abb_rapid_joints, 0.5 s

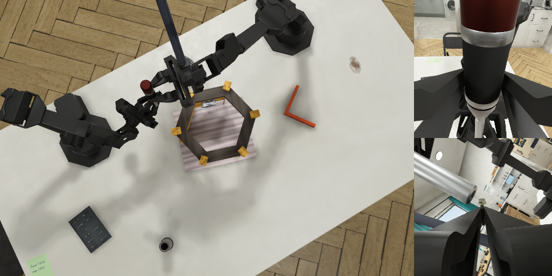R joints 46 -22 149 121 77 106, 135 -149 302, -26 93 26, 42 35 -84, 2. L joints 73 28 39 36 46 147, 167 -173 425, -15 -95 -27, -99 15 1, 30. Camera 515 -192 1414, -16 10 -98, 50 87 0
T_ROB_R: MoveAbsJ [45.6,-21.9,148.7,120.7,76.6,105.8], vmax, fine, tool0;
T_ROB_R: g_MoveTo 2.0;
T_ROB_L: MoveAbsJ [73.0,28.0,39.2,35.6,46.1,146.6], vmax, fine, tool0;
T_ROB_L: g_MoveTo 29.9;

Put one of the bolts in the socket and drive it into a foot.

T_ROB_R: MoveAbsJ [39.7,-23.0,142.2,102.5,76.1,85.6], vmax, fine, tool0;
T_ROB_R: g_MoveTo 0.0;
T_ROB_L: MoveAbsJ [73.0,28.0,39.1,35.5,46.2,146.6], vmax, fine, tool0;
T_ROB_L: g_MoveTo 25.3;
